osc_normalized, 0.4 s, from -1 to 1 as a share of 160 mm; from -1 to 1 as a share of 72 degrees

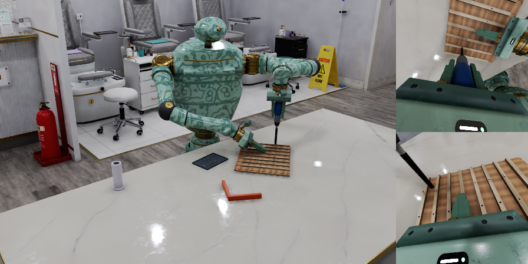R 491 215 31, 29 83 -48, 94 -33 1, 0. L 440 290 186, 0 0 -100, -33 -94 0, 34. Base. Camera 2152 -286 816, -92 10 -38, 11 99 0

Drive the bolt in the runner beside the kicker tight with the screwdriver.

[0.000, 0.000, 0.000, 0.000, 0.000, 0.000, 1.00, 0.002, -0.007, -0.040, 0.000, 0.000, 0.000, 1.00, 0.000, 0.000, 0.000]
